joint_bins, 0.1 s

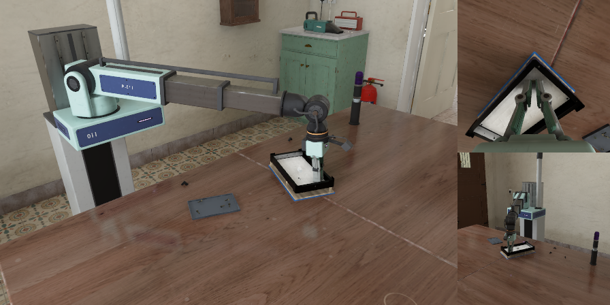R joints -33 86 175 166 -1 -81 12, 740 435 46, 7 2 -100, 36 -93 1, 8. Torso joints 605. Base. Camera 1393 -404 658, -72 53 -44, 62 79 -5

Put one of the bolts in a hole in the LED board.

128 128 128 128 128 128 128 35 128 128 128 128
